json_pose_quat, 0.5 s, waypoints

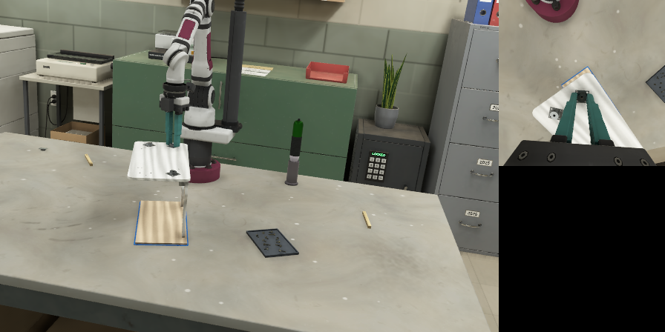R 297 4 205, 0 1 -100, 38 93 1, 18. Camera 1778 473 669, -94 -15 -32, -19 98 9
{"arm": {"position": [0.297, 0.004, 0.205], "rotation": [0.002, -0.193, -0.981, -0.005], "gripper": 0.018}}

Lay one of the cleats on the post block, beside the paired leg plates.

{"arm": {"position": [0.299, 0.003, 0.213], "rotation": [0.002, -0.194, -0.981, -0.005], "gripper": 0.032}}
